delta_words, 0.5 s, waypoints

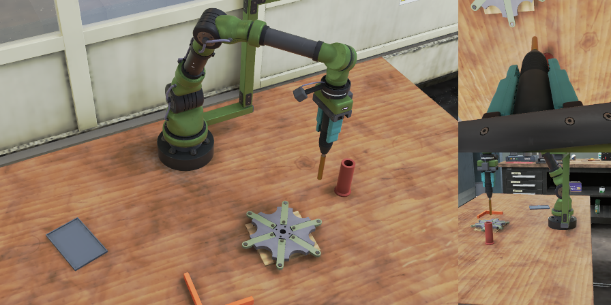R 268 1008 1177, 0 100 -1, -45 0 89, 36. Camera 1290, 2 68 74, 100 -3 0

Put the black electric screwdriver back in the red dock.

R right 79 up 21 away 65 tipaway 0 close 11
